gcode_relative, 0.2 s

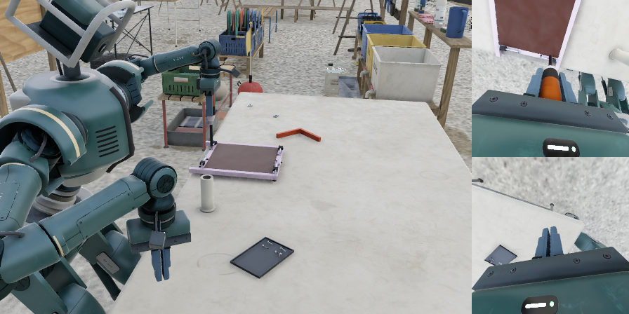R 331 -299 155, 0 1 -100, -85 -52 0, 3. L 247 489 222, 0 0 -100, 1 -100 0, 30. Base. Camera 604 -1011 738, -16 90 -41, 98 18 1

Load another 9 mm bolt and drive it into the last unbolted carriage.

T1 G91 G1 X0.0 Y0.0 Z0.0 A0.0 B0.0 C0.0 S6.7
T2 G91 G1 X-15.8 Y19.1 Z-13.7 A0.0 B0.0 C0.0 S0.0
